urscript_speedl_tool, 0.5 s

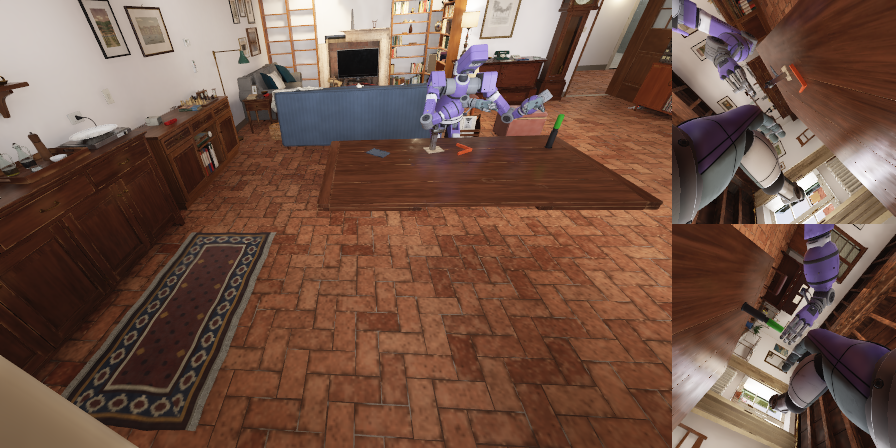R 1061 578 2036, 16 7 -98, 99 -2 16, 26, tips 15 19 125, 15 75 125, 6 44 74, -10 40 66. L 1309 582 1970, -23 14 -96, 96 -13 -25, 80, tips 15 1 124, 21 -94 126, 4 -94 125, -13 -95 121. Base. Camera 1571, -3 59 81, 100 5 0

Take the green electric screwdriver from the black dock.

speedl(in_tool([0.000, 0.000, 0.000, 0.00, 0.00, 0.00]), a=5) # right
rq_move(187) # right
set_thumb([0.000, 0.000, 0.000]) # right
set_index([0.000, 0.000, 0.000]) # right
set_middle([0.000, 0.000, 0.000]) # right
set_ring([0.000, 0.000, 0.000]) # right
speedl(in_tool([0.000, 0.000, 0.000, 0.00, 0.00, 0.00]), a=5) # left
rq_move(42) # left
set_thumb([0.000, 0.000, 0.000]) # left
set_index([0.000, 0.000, 0.000]) # left
set_middle([0.000, 0.000, 0.000]) # left
set_ring([0.000, 0.000, 0.000]) # left
set_base([-0.015, 0.141, 0.000])
